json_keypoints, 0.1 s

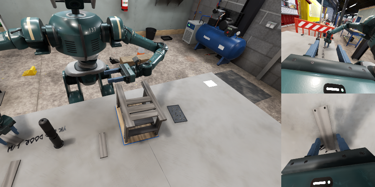R 347 -453 22, 0 0 -100, -75 66 0, 52. L 385 72 332, 1 -100 -1, -100 -1 0, 58. Base. Camera 913 -41 735, -63 36 -69, 41 91 10
{"right": {"points": [346.8, -453.4, 141.7, 373.9, -477.5, 21.7, 319.7, -429.4, 21.7]}, "left": {"points": [383.9, 191.7, 333.1, 345.6, 71.4, 331.7, 424.0, 72.0, 331.6]}, "base": [0.0, 0.0, 0.000]}

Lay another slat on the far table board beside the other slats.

{"right": {"points": [346.8, -453.4, 136.0, 374.3, -477.5, 16.1, 320.1, -429.4, 15.9]}, "left": {"points": [383.7, 191.8, 332.9, 345.5, 71.5, 331.7, 423.9, 72.1, 331.6]}, "base": [-0.1, 0.2, 0.000]}
